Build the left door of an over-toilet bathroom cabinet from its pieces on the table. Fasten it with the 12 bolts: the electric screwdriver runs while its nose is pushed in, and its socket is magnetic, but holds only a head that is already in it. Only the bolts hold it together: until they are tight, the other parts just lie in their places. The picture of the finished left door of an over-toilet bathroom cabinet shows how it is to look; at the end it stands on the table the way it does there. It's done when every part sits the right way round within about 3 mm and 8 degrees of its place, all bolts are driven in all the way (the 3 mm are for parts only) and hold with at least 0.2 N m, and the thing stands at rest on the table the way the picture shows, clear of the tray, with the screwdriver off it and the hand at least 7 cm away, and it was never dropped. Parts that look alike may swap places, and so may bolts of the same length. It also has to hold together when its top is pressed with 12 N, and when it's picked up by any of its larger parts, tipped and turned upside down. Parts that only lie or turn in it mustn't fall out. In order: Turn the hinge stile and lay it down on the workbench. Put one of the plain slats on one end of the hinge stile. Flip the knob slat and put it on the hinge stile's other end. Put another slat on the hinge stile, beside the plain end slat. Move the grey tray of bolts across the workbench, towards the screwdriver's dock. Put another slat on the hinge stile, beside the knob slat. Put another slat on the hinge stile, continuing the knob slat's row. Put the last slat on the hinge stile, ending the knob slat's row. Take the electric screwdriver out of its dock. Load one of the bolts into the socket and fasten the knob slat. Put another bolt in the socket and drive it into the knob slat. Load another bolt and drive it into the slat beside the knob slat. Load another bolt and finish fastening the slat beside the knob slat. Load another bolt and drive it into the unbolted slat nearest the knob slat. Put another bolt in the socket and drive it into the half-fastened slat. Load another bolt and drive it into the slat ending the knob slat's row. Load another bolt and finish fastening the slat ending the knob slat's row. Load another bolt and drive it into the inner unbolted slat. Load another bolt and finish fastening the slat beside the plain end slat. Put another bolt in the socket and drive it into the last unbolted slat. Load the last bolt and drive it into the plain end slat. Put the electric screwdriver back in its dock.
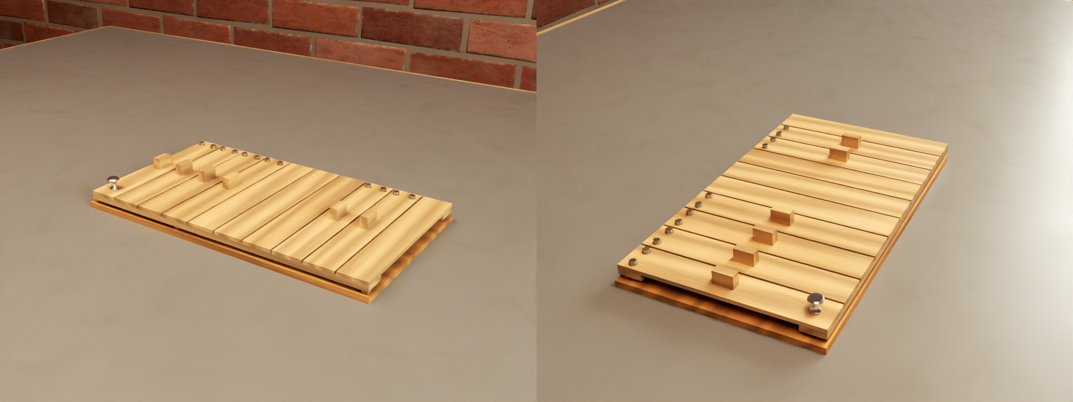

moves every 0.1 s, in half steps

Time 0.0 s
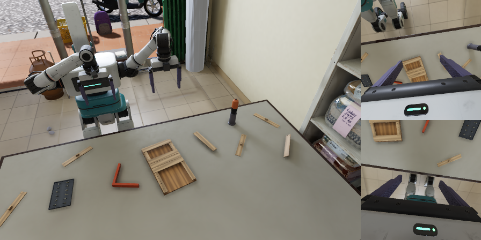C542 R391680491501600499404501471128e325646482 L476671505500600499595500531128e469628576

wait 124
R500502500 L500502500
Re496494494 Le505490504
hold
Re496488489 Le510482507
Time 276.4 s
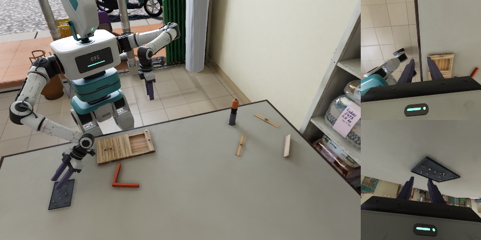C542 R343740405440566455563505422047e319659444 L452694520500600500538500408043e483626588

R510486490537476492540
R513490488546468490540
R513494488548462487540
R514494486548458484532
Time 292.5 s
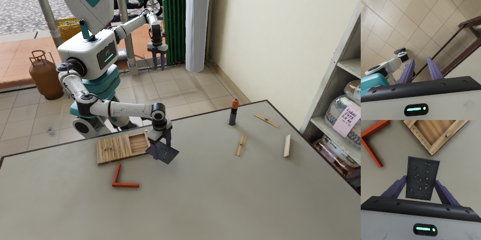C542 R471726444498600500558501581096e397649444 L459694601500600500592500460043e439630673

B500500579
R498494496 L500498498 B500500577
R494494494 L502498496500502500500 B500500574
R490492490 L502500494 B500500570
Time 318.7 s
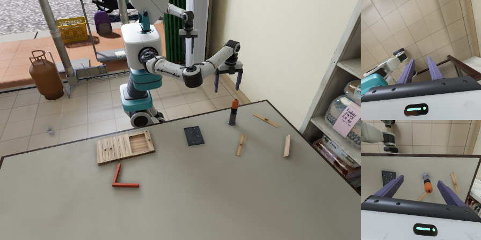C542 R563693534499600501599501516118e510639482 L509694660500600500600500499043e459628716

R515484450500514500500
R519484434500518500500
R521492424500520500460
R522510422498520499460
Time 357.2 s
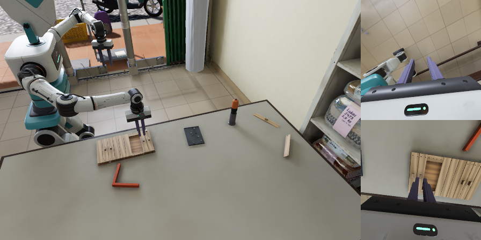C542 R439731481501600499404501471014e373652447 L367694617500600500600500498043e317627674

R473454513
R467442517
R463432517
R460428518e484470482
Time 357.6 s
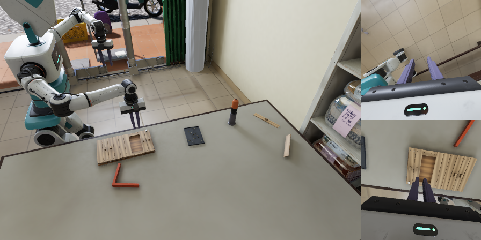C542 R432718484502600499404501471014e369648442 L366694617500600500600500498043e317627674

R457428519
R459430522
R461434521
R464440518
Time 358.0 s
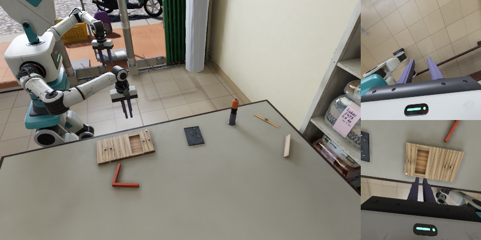C542 R423702488502600499404501471014e366642439 L366694617500600500600500498043e317626674

R471452512
R481466509
R488480508
hold
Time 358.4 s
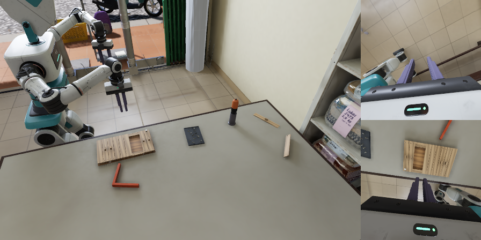C542 R418694490501600499404501471014e365640439 L366694617500600500600500498043e317626674

R500498500
R500500500
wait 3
B501500500
B505500500
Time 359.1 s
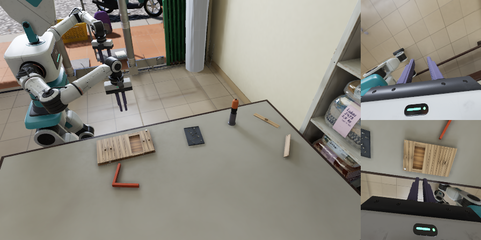C542 R418694491501600499404501471014e366640439 L367694617500600500600500498043e317626674

B510500500
B516500500
B522500500
B528500500
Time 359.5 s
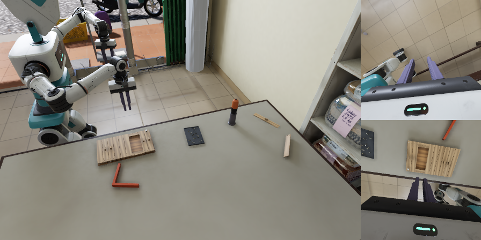C542 R425694492501600499404501471014e372640441 L373693619501600500600499498043e323626676

B533500500
B538500500
B543500500
B547500500
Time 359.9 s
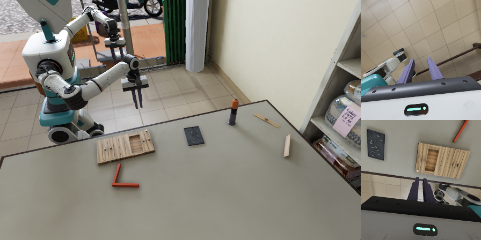C542 R440694497501600499404501471014e388640445 L389693623501600500600499498043e339626680

B551500500
B555500500
B559500500
B563500501
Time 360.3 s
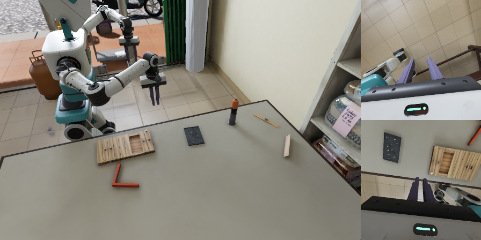C542 R464694504501600499404501471014e411640452 L412694630501600500600499498043e362626687

B565500501
B567500500
B569500500
B571500500
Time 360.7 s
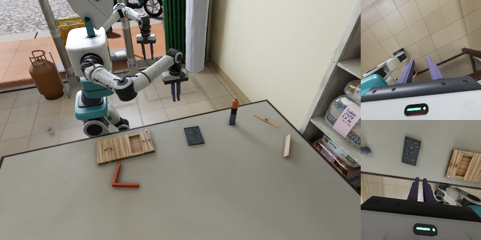C542 R492694512501600499404501471014e440640460 L440693639501600500600499498043e391626695

B572500500
B573500500
B573500500
B572500500
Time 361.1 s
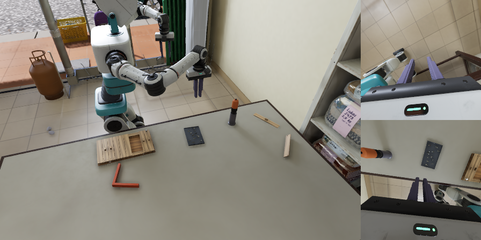C542 R524694521501600499404501471014e471640469 L472694648500600500600500498043e422626704

B571500500
B570500500
B569500500
B567500501
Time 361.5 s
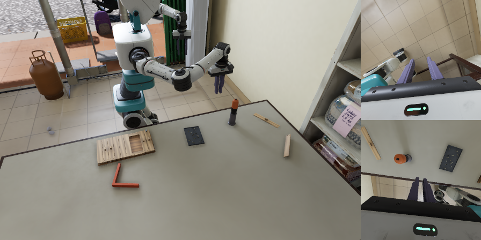C542 R554694530501600499404501471014e501640478 L502694656500600500600500498043e452626713

B564500501
B561500500
B558500500
B554500500
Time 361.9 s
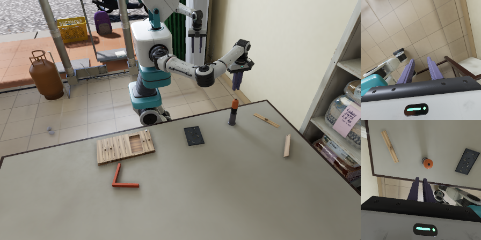C542 R580694538501600499404501471014e527640486 L528694664500600500600500498043e478626721

B550500500
B545500500
B541500500
B536500500
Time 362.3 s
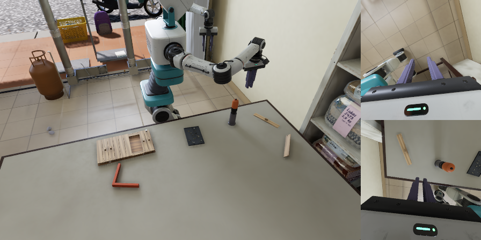C542 R600694544501600499404501471014e547640492 L548694670500600500600500498043e498626726

B531500500
B525500500
B520500500
B514500500
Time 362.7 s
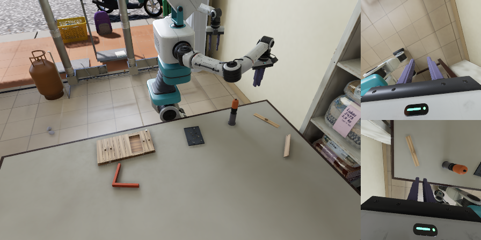C542 R610694547501600499404501471014e558640495 L558694673500600500600500498043e509626730

B509500500
hold
hold
hold
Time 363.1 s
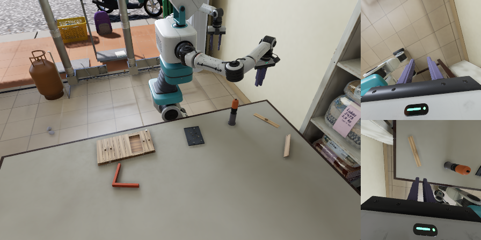C542 R613694547501600499404501471014e561640495 L561694674500600500600500498043e511626730

hold
hold
hold
hold
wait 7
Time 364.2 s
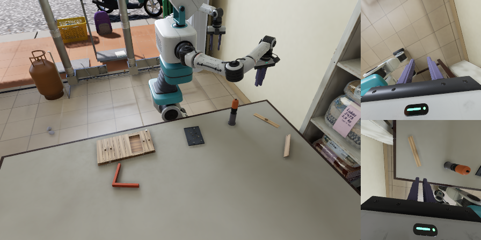C542 R613694547501600499404501471014e561640495 L561694674500600500600500498043e511626730

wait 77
R500500500500500500505
R503508497500498500500
R508518492500494500500
R517532485500490500500
R524544480500484500500
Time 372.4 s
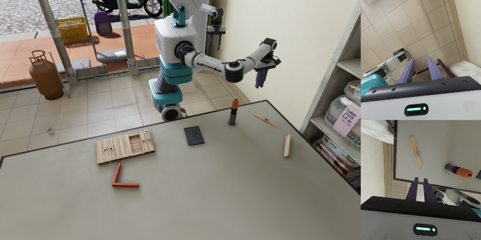C542 R615698546501600499406501467019e561641495 L561694674500600500600500498043e511626730

R530560474500480500500
R536570470500478500500
R539576469500476500500
R537576468501474498500
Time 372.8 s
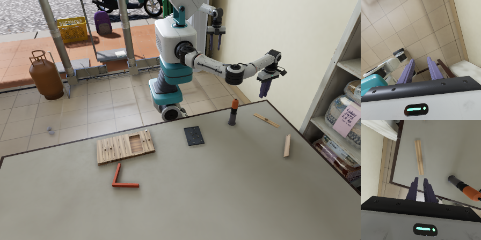C542 R623713540500600500413500451019e562646496 L561694674500600500600499498043e511626730

R538578466501474498500
R538578466499476497500
R535570469499478497500
R529558473500482500500
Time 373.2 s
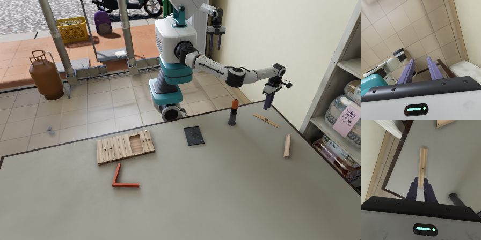C542 R631730532501600500423501436019e564651499 L561694674500600500600500498043e511626730

R520542482500488500500
R514526488499492497500
R507512494
R503502499
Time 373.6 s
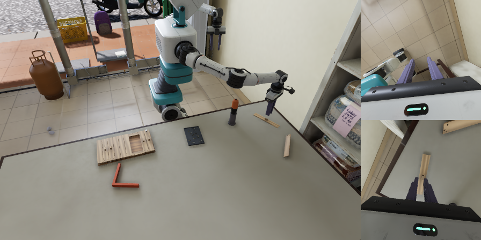C542 R634736529501600500428501431019e566654501 L561694674500600500600500498043e511626730

hold
hold
hold
hold
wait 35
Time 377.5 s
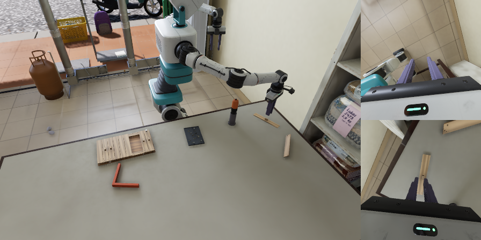C542 R634736530501600500428501431019e566654501 L561694674500600500600500498043e511626730

R499506497
R497514497
R495526496
R493536495500502500500
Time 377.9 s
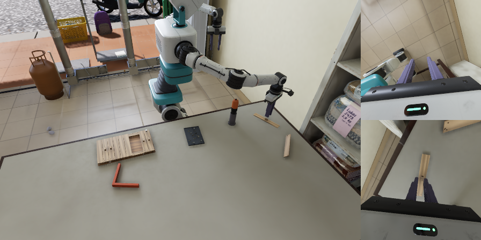C542 R633740529501600500428501431019e565655501 L561694674500600500600500498043e511626730

R493538495
R495534496500502500500
R499526497
R501520498e503500503
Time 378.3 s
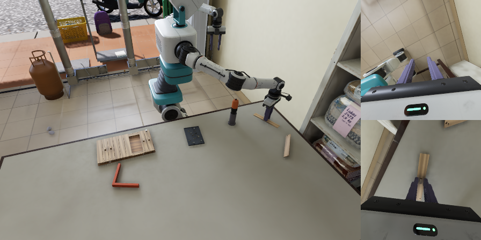C542 R633747528501600500427501432019e565658502 L561694674500600500600500498043e511626730

R500514500
R500506500
hold
R499502502500500500481
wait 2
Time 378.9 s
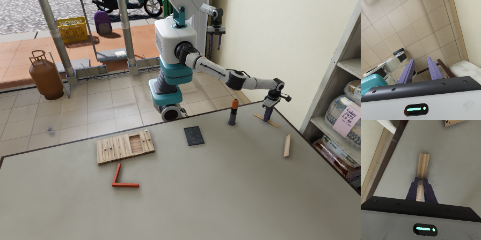C542 R633748528501600500427501432019e566657502 L561694674500600500600500498043e511627730

hold
hold
hold
hold
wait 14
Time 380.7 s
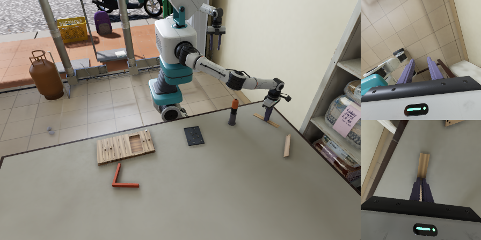C542 R633748528501600500427501432007e566657502 L561694674500600500600500498043e511627730

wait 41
R501498498
R501492498
R500476500
R500460500
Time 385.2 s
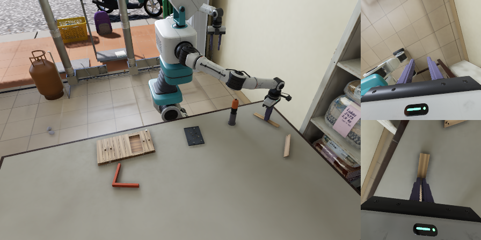C542 R633746528501600500427501432007e565656501 L561694674500600500600500498043e511627730

R502448501
R500438504
R500436504
R499440502
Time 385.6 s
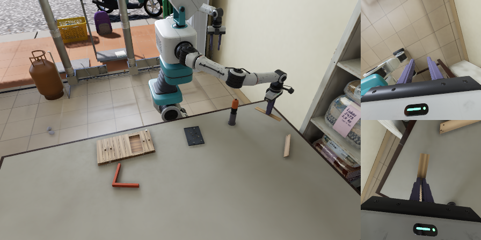C542 R633733528502600500427501432007e564652499 L561694674500600500600500498043e511627730

R498454499
R500468500
R500482500
hold
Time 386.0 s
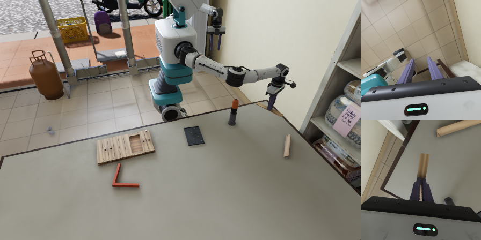C542 R633725528501600500427501432007e564650499 L561694674500600500600500498043e511627730

hold
hold
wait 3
B500500498
R496500494 L503500497500502500500 B500500493
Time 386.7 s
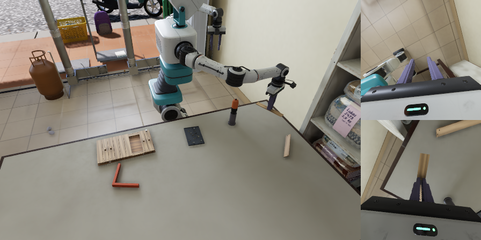C542 R632725528501600500426501432007e564650498 L561694673500600500600500498043e511627730

R492500484500504500500 L508500490 B500500486
R487500473502506501500 L510500485500504500500 B500500479
R485500468502506501500 L512500481500506500500 B500500472
R481500470500506500500 L513500481500506500500 B500500466
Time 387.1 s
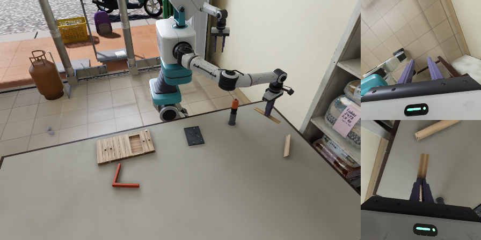C542 R625725514501600500420501439007e553650490 L567694665500600499599500489043e522627726

R481500470500506500500 L513500481500506500500 B500500460
R482500471500506500500 L510500480500506500500 B500500454
R480500474500504500500 L509498482501506498500 B500500449
R481502477500504502500 L508498483500506498500 B500500444
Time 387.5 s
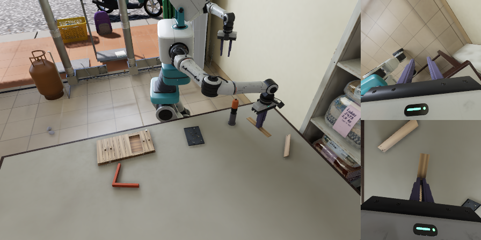C542 R603725485501600499410501457007e531649477 L578694645500600500595500468043e541626714

R480500480500504502500 L507500483500504500500 B500500439
R481500481500506500500 L507502483500504500500 B500500434
R480500482 L504500484500504500500 B500500430
R481500485500504500500 L503500486500504500500 B500500427
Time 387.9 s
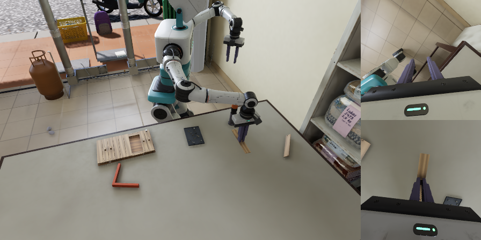C542 R570725458501600499402501480007e500649468 L585694620500600500585500447043e564626696

R482500488 L502500488500504500500 B500500424
R486500493500502500500 L501500490 B500500421
R487500494500502500500 L499500490500502498500 B500500420
R487500494 L499500492 B500500418
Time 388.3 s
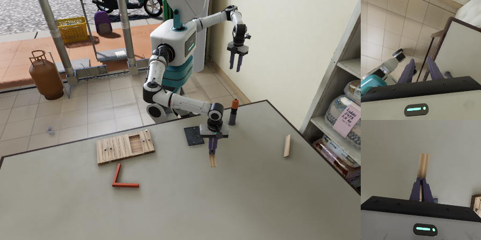C542 R529725439501600499400501506007e464649466 L585694591500600500568500426043e584626670

R491500498500502502500 L499500494498502500500 B500500417
R493500498 L501500496 B500500417
R496500500500502500500 B500500417
B500500418
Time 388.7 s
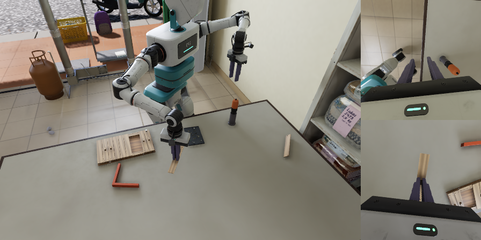C542 R483725431500600499406501533007e428649474 L578694563499600499546500411043e597626640

R503500501 B500500419
R506500501500498500500 L500500504 B500500421
R507500500 L502500506 B500500424
R512500498500498500500 L504500507500498500500 B500500427
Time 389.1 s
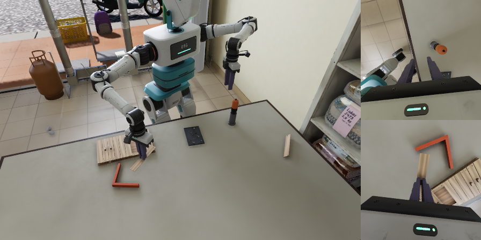C542 R443725434500600499416501554007e398649490 L565694541499600499524500403043e602626610

R514500498 L507500507500496500500 B500500430
R517500497500498500500 L507500507 B500500434
R518498494500496500500 L508500509500498500500 B500500438
R521498493500496500500 L509500512500496500500 B500500442
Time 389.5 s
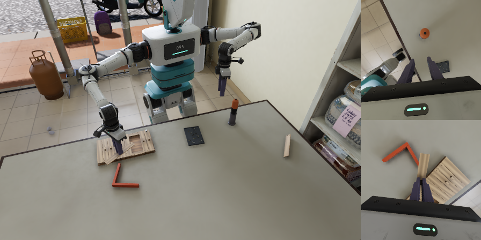C542 R413725443500600499426501568007e378649507 L553694526499600500506500400043e601626586

R523500492500496500500 L510500510 B500500448
R525500490500496500500 L512500510500496500500 B500500454
R525500489500496500500 L514500513500494500500 B500500459
R527500487499494502500e518494483 L514500512500494500500 B500500465
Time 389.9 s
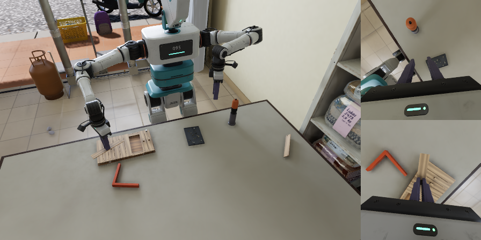C542 R397725451500600499434501575007e368650519 L544694519499600500496500400043e600627571

R529500488499494502500 L516500513500496500500 B500500471
R529500485500494500500 L516502514500496500500 B500500478
R530500483500494500500 L518502514500494500500 B500500485
R532498481500494500500 L519498512500494500500 B500500492
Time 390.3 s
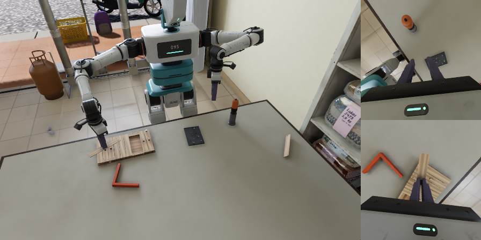C542 R394725452500600499435501576007e366649522 L542694517499600500494500400043e600626566

R533498483500494500500 L518498514500494500500
R529500486500496500500 L516500513500494500500
R519500490500498500500 L511500509
R509500495500498500500 L505500504500498500500
